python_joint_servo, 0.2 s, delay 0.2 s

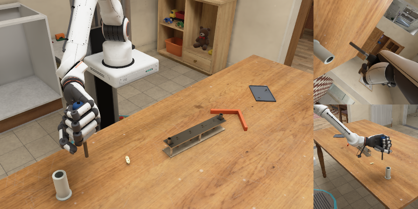R joints 51 30 102 -29 -43 -53, 619 -595 229, 41 -90 -14, 89 43 -17, 0, tips 49 92 145, 29 60 90, 8 56 92, -14 51 85, -31 49 81. Torso joints 448. Base. Camera 1186 -788 717, -61 58 -55, 68 73 1
arm.servo_j([0.894, 0.531, 1.787, -0.507, -0.746, -0.927])
arm.gripper.move(0.000)
arm.move_thumb(0.049, 0.092, 0.145)
arm.move_index(0.029, 0.060, 0.090)
arm.move_middle(0.008, 0.056, 0.092)
arm.move_ring(-0.014, 0.051, 0.085)
arm.move_little(-0.031, 0.049, 0.081)
torso.move(0.448)
base.move(0.000, 0.000, 0.000)

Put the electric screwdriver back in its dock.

arm.servo_j([0.933, 0.615, 1.645, -0.419, -0.628, -1.010])
arm.move_thumb(0.049, 0.092, 0.146)
arm.move_index(0.030, 0.061, 0.087)
arm.move_middle(0.007, 0.066, 0.085)
arm.move_ring(-0.015, 0.060, 0.079)
arm.move_little(-0.032, 0.056, 0.073)
